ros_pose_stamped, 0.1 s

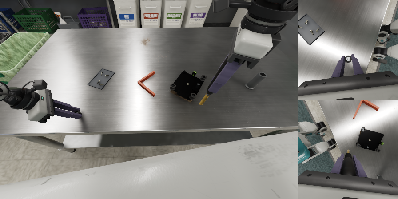R 340 -260 219, 0 0 -100, 79 -62 0, 34. L 430 282 19, 14 -36 -92, -93 -37 0, 26. Camera 140 -12 483, 55 -9 -83, -17 -99 0
right_pose: {position: {x: 0.3402, y: -0.2597, z: 0.2185}, orientation: {x: -0.900, y: -0.437, z: -0.002, w: 0.000}}
right_gripper: {position: 0.0345}
left_pose: {position: {x: 0.4299, y: 0.2821, z: 0.0185}, orientation: {x: 0.811, y: -0.549, z: 0.165, w: 0.112}}
left_gripper: {position: 0.0264}

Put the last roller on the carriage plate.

right_pose: {position: {x: 0.3401, y: -0.2594, z: 0.2196}, orientation: {x: -0.900, y: -0.437, z: -0.002, w: 0.000}}
right_gripper: {position: 0.0245}
left_pose: {position: {x: 0.4299, y: 0.2820, z: 0.0231}, orientation: {x: 0.812, y: -0.549, z: 0.165, w: 0.112}}
left_gripper: {position: 0.0002}
